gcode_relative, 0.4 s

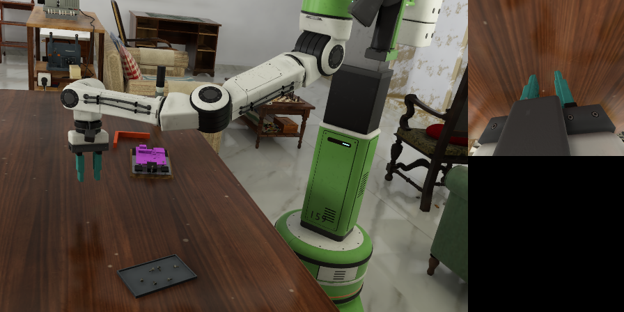R 783 -397 81, 6 11 -99, -90 43 0, 32. Base. Camera 1533 517 629, -79 -49 -36, -56 82 13

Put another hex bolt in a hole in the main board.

G91 G1 X56.8 Y71.5 Z-0.5 A10.7 B-5.9 C-24.0 S32.1
